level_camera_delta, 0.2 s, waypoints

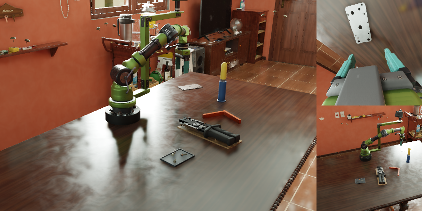R 145 526 1969, 0 100 0, 42 -1 -91, 90. Camera 658, 0 36 93, 100 -1 0

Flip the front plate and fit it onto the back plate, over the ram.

R500504501
